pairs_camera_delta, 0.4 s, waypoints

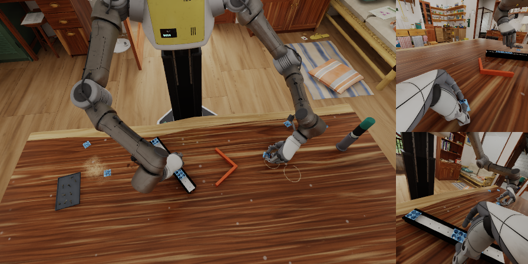R -118 139 872, -16 32 94, 79 -53 31, 24, tips 15 22 122, 17 78 124, 7 47 80, -11 43 71. L 321 105 956, -51 28 82, 37 -79 50, 2, tips 18 -38 122, 18 -65 124, 7 -46 80, -10 -43 71. Base. Camera 869, -2 -56 -83

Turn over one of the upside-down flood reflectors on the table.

R: grip=-1 thumb thumb_x=+1 thumb_y=+0 thumb_z=+0 index index_x=+0 index_y=+0 index_z=+0 middle middle_x=+0 middle_y=+0 middle_z=-1 ring ring_x=+0 ring_y=+0 ring_z=+0 | L: position x=-1 y=+2 z=+3 grip=-1 thumb thumb_x=+0 thumb_y=-1 thumb_z=+0 index index_x=+0 index_y=+1 index_z=+0 middle middle_x=+0 middle_y=+0 middle_z=+1 ring ring_x=+0 ring_y=+1 ring_z=-1 | base forward=+0 left=+0 turn_left=+0.0
